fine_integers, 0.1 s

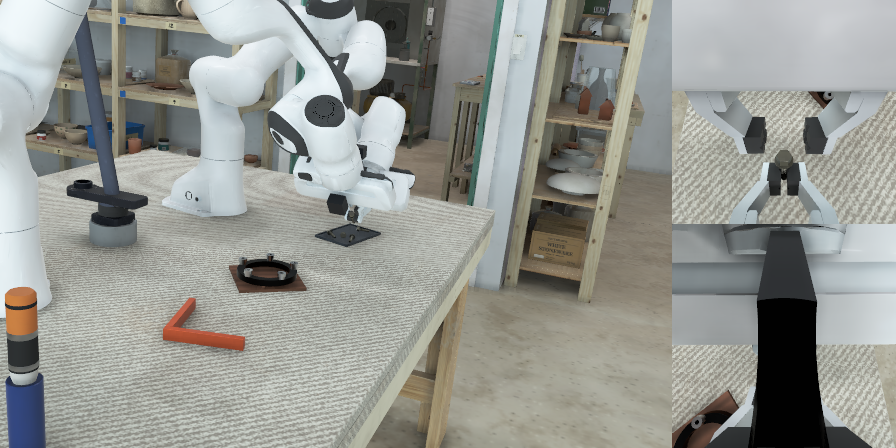R 510 91 149, 0 65 -76, 100 0 0, 26. L 511 126 122, 0 -64 -77, -100 0 0, 5. Camera 952 -1217 528, -32 90 -29, 93 36 9
51001,9117,14877,-18135,-18084,-6667,2631,51062,12608,12235,18202,-18157,6595,504

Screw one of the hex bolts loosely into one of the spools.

51062,9484,14577,-18137,-18086,-6666,2031,51072,12611,12240,18200,-18158,6595,535
